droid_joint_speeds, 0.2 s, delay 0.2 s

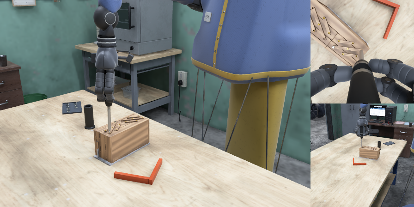R joints 110 3 -109 98 -69 14 121, 695 182 240, 4 3 -100, 44 90 4, 17, tips 0 -24 159, 15 18 160, -15 13 160. Torso joints 703. Base. Camera 939 1100 593, -39 -85 -37, -91 41 0

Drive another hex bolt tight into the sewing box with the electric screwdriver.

[-0.02, 0.00, -0.01, -0.01, 0.01, -0.02, -0.01, 0.98, 0.000, 0.000, 0.000, 0.000, 0.000, 0.000, 0.000, 0.000, 0.000, 0.000, 0.000, 0.000, 0.00]
